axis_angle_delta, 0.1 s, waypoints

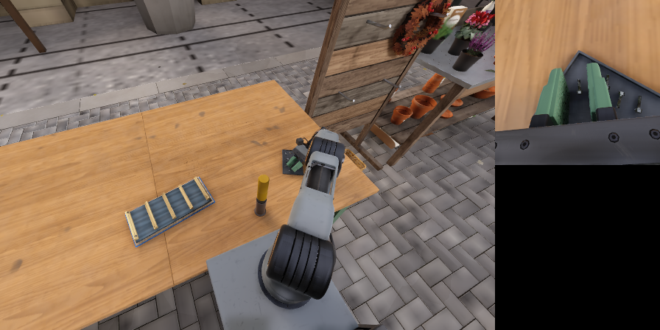R 449 -269 25, -17 83 -53, 98 20 0, 22. Base. Camera 9 138 774, 56 -23 -79, -38 -92 0

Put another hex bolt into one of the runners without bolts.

position: 0.0 0.0 0.0; rotation: -0.56 -0.38 -0.74 0.7; gripper: 0.0
